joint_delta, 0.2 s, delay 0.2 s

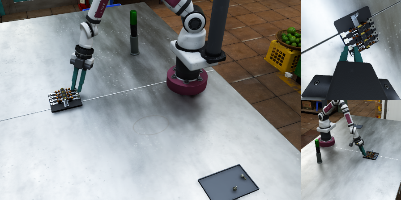R joints 20 43 110 50 20 -135, 445 -100 29, 36 12 -93, 81 -53 24, 16. Camera 518 875 728, -29 -72 -63, -93 37 0

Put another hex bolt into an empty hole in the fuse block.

R497468515453518527500
